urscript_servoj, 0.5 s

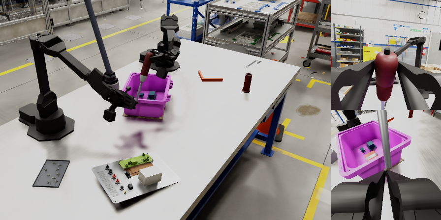R joints 15 1 124 64 60 73, 356 -228 132, -2 80 -59, 99 -5 -9, 1. L joints 51 35 66 115 48 65, 369 -130 321, -8 -98 18, -100 8 0, 35. Camera 1162 -1195 852, -47 72 -52, 83 56 3
servoj([0.2542, 0.0169, 2.1716, 1.1218, 1.0526, 1.2665]) # right
rq_move(250) # right
servoj([0.8887, 0.6103, 1.1494, 2.0059, 0.8433, 1.1356]) # left
rq_move(120) # left

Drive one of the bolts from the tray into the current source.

servoj([0.2563, 0.0104, 2.1672, 1.1246, 1.0555, 1.2602]) # right
rq_move(255) # right
servoj([0.8865, 0.6107, 1.1489, 1.9958, 0.8429, 1.1389]) # left
rq_move(159) # left
